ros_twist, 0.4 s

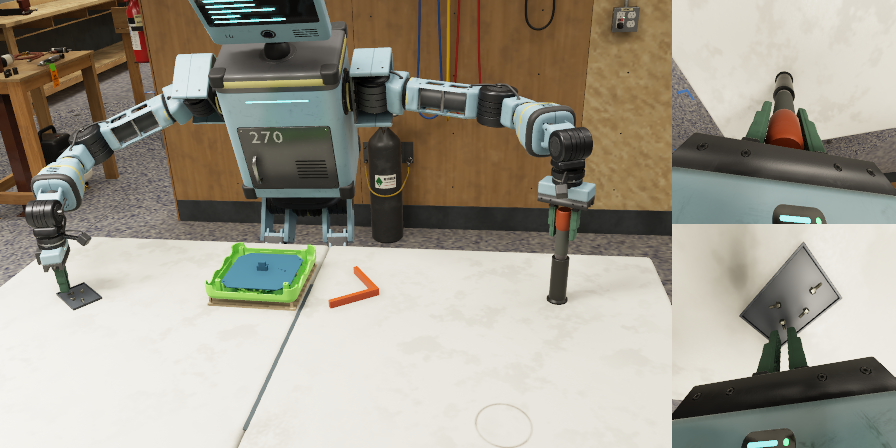R 466 -538 31, 0 0 -100, 94 34 0, 11. L 428 706 178, 1 0 -100, -50 -87 -1, 34. Base. Camera 1838 442 868, -89 -16 -42, -15 99 -7

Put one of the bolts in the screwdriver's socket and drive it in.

right_twist: {linear: {x: 0.000, y: 0.010, z: -0.005}, angular: {x: 0.00, y: -0.02, z: 0.11}}
right_gripper: {position: 0.011}
left_twist: {linear: {x: 0.000, y: 0.000, z: 0.000}, angular: {x: 0.00, y: 0.00, z: 0.00}}
left_gripper: {position: 0.000}
cmd_vel: {linear: {x: 0.000, y: 0.000}, angular: {z: 0.000}}
